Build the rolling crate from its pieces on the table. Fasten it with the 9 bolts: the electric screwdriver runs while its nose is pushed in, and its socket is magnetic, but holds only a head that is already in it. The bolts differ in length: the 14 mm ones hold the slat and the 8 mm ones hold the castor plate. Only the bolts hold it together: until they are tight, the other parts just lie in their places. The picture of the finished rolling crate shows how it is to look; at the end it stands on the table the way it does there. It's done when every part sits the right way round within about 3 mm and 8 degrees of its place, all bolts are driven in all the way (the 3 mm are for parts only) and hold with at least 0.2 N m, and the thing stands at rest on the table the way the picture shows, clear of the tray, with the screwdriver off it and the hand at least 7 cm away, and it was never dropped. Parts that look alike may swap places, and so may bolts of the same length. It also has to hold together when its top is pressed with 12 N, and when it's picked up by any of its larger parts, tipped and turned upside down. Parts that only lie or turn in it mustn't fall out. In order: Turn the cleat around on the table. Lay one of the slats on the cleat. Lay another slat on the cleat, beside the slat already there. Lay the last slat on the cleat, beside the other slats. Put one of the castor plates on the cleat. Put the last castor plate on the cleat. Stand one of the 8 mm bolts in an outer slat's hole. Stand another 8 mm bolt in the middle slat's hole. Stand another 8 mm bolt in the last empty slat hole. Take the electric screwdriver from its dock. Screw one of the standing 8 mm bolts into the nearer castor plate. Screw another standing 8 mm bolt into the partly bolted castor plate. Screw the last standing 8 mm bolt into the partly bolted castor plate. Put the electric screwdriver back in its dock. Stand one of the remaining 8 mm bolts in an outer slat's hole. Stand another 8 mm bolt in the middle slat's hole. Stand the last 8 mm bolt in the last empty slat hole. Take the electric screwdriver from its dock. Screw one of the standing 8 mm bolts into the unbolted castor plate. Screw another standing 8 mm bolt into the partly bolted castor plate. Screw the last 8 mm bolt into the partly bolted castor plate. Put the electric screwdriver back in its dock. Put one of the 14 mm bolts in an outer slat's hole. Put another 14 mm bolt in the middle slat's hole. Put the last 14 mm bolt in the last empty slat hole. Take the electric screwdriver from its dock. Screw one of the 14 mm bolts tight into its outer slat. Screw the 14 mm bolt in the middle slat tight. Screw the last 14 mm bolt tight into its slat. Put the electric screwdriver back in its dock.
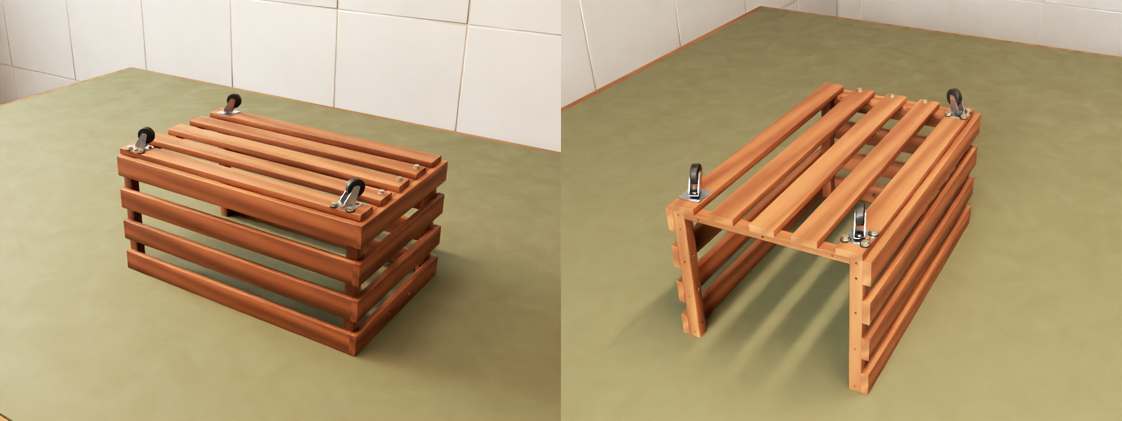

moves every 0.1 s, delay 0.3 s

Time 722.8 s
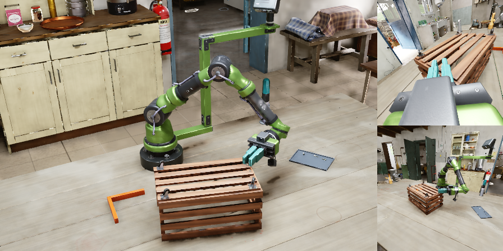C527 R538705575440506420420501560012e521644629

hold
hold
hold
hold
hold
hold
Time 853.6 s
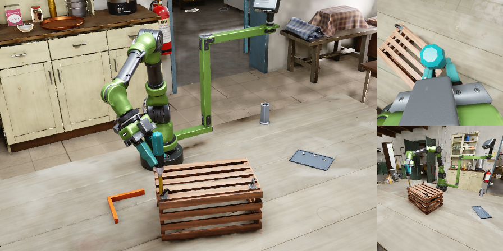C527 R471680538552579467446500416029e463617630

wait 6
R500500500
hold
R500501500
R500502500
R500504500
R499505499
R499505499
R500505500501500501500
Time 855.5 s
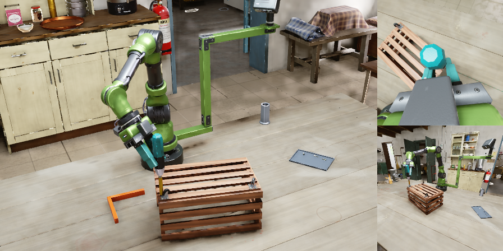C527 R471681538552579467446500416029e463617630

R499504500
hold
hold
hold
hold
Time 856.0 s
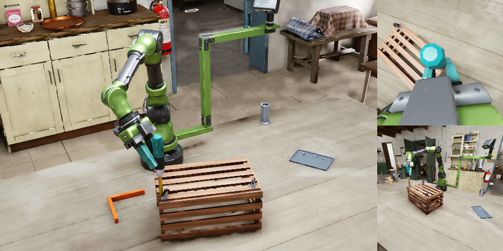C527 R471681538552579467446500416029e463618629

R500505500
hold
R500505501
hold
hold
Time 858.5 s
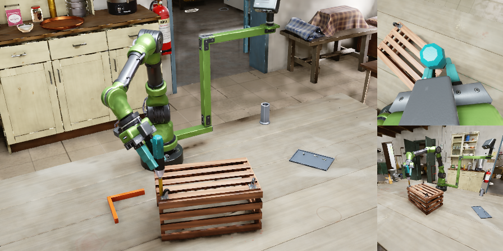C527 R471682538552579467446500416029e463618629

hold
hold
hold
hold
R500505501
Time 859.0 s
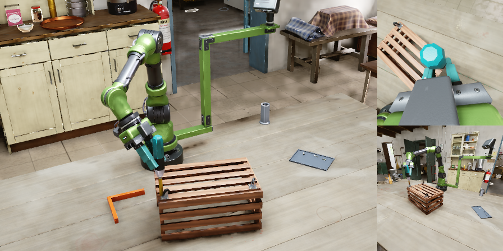C527 R471682538552579467446500416029e463618629

hold
hold
hold
hold
hold
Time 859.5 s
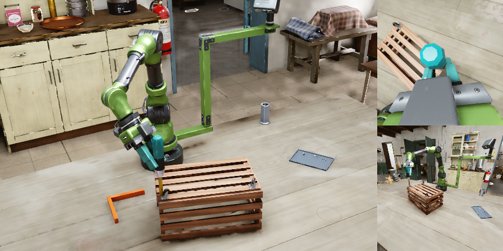C527 R471682538552579467446500416029e463617629

hold
hold
hold
hold
hold
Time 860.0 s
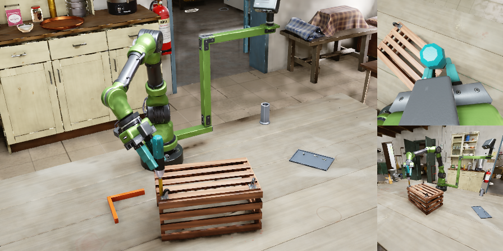C527 R471682538552579467446500416029e463617629

hold
hold
hold
R500503501
R499501501500500500500
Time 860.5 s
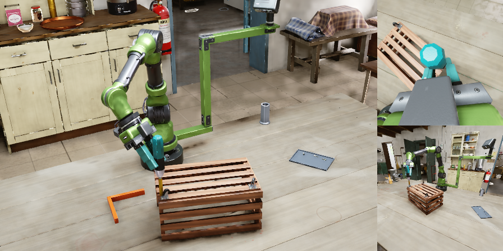C527 R471682538552579467446500416029e463617629

R499500501500499500500
R500499500501497500500
R500499500501497500500
R500499501
hold
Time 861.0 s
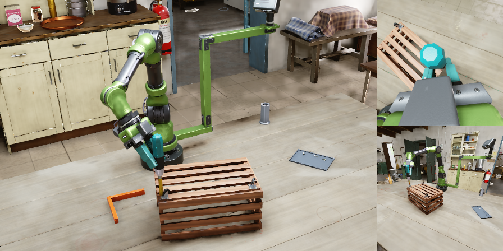C527 R471681538553579468448500415029e463618629

R500498500
hold
R501497500
hold
R500497500
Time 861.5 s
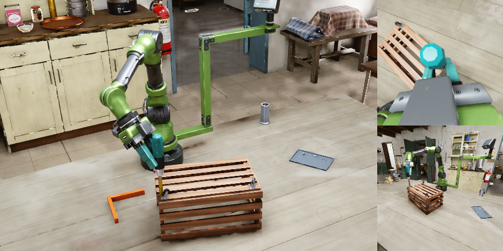C527 R471681538553579469449500414029e463618628

R500497500
R500497500
R500496500
R499496500
R499496499
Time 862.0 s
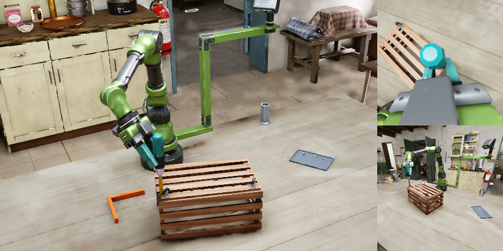C527 R471680538553579469449500414029e463618629

hold
R499498500
hold
hold
hold
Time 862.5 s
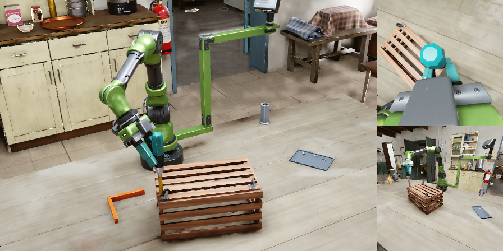C527 R471679538553579469449500414029e463618629

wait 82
R500498500
R500496500
R500492500
R500488499
R501484499
R501481501
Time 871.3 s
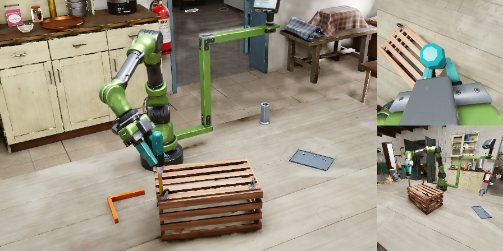C527 R471678538553579469449501414029e463618629

R503481505499498500500
R508487512500495500500
R514492520500492499500
R519498530500489499500
R523501538499486499500
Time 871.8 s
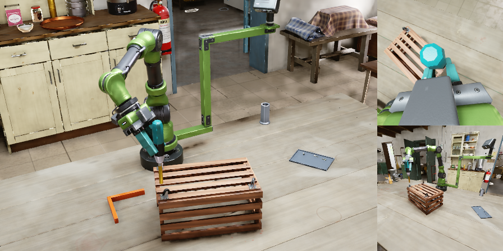C527 R473669540554579470452500412029e463617632

R526503543500485499500
R527504545500485499500
R526505545500484499500
R525505544500484499500
R525505543500484499500
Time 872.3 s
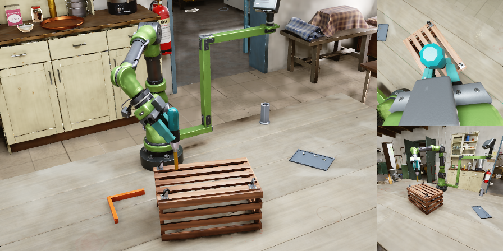C527 R485670561561578484474500403029e462615646

R525506542501484499500
R526505543501484499500
R525505543500484499500
R525504543500484499500
R525504543501484499500
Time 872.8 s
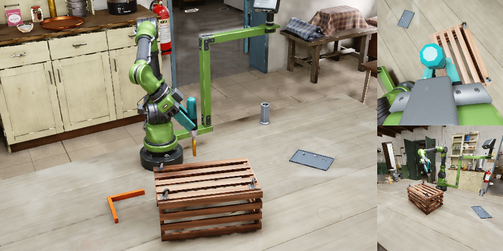C527 R498673584564577502504500400029e459616660

R526505542501484499500
R526504541501484499500
R524501542500485499500
R524500542500485499500
R525502542501484499500e496502506
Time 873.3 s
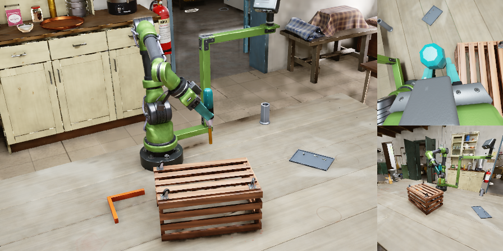C527 R512676607561576522533500406029e454618668

R525504543501484499500
R525505543501485499500
R524505542501485499500
R523505541501485499500
R523505541501484498500
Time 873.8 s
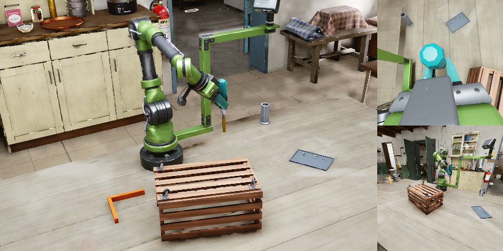C527 R525678631553575539559500419029e451619671

R524502540501484498500
R525500539501485499500
R525500540501485499500
R525502541502485499500
R525505541502485499500
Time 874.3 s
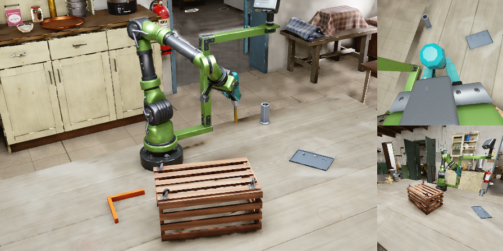C527 R538680654540574554580500440029e453617665

R525506541501485499500
R524506541501485499500
R524506541502485499500
R524505540502485500500
R525504539501485500500
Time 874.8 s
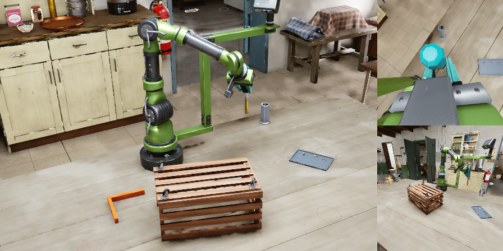C527 R550683677523573564594500466029e465615653

R526504539501485499500
R526504539502485499500
R526503539502485499500
R526503539501485499500
R525505540501485500500
